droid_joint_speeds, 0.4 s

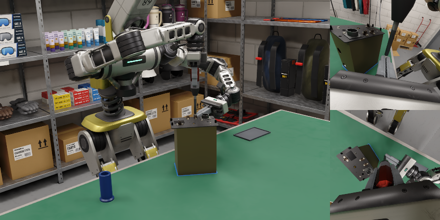R joints 110 -7 -85 82 -70 95 -126, 340 120 1066, 0 -1 -100, -60 80 0, 33. L joints 30 68 -53 111 -35 55 -94, 339 129 920, -8 -97 -24, -100 8 0, 1. Torso joints 385. Base. Camera 1395 -954 1420, -72 62 -30, 66 75 -4

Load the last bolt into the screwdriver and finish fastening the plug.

[0.08, 0.02, -0.09, 0.02, 0.09, -0.08, 1.13, 0.79, 0.00, 0.00, 0.00, 0.00, 0.00, 0.00, 0.00, 1.00, 0.000, 0.000, 0.000, 0.000]
